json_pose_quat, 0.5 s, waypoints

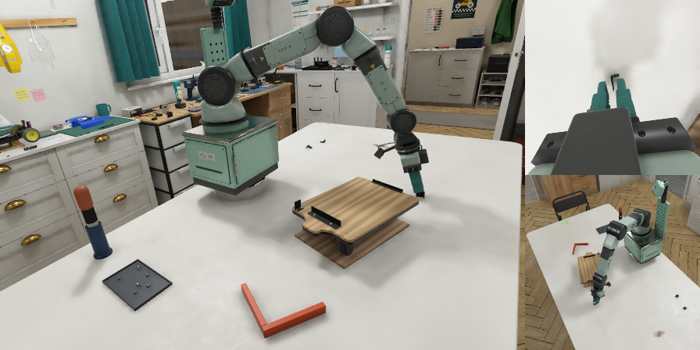R 549 223 35, 30 7 -95, 25 -97 0, 16. Camera 717 -763 517, -57 71 -41, 80 59 -8
{"arm": {"position": [0.549, 0.223, 0.035], "rotation": [0.018, -0.980, -0.124, -0.155], "gripper": 0.016}}

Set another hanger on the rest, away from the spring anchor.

{"arm": {"position": [0.548, 0.223, 0.020], "rotation": [0.023, -0.980, -0.119, -0.155]}}
